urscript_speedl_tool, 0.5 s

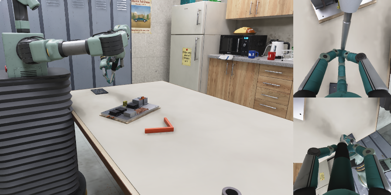R -194 179 1340, -27 82 51, -74 -51 44, 27, tips 0 -22 146, 19 12 146, -17 10 146. L -241 291 1423, 23 89 -39, -47 -25 -85, 0, tips 0 4 146, 4 -1 146, -5 -4 146. Base. Camera 421, 0 27 96, 100 -1 0

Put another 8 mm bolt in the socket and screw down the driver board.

speedl(in_tool([0.000, 0.000, 0.000, 0.00, 0.00, 0.00]), a=5) # right
rq_move(233) # right
set_thumb([0.000, 0.000, 0.000]) # right
set_index([0.000, 0.000, 0.000]) # right
set_middle([0.000, 0.000, 0.000]) # right
speedl(in_tool([0.004, -0.001, 0.000, 0.00, 0.00, 0.00]), a=5) # left
rq_move(167) # left
set_thumb([0.000, 0.000, 0.000]) # left
set_index([0.000, 0.000, 0.000]) # left
set_middle([0.000, 0.000, 0.000]) # left
set_base([0.000, 0.000, 0.000])
